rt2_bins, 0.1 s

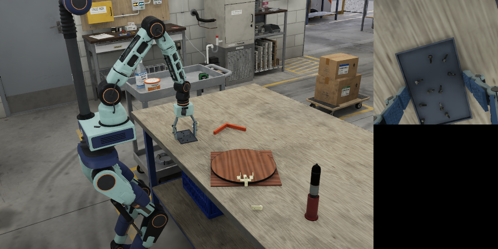R 408 11 776, 0 0 -100, -99 16 0, 96. Base. Camera -310 -1592 1635, 38 83 -41, 90 -44 -6

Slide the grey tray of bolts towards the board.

0 128 128 128 128 128 128 110 128 128 128
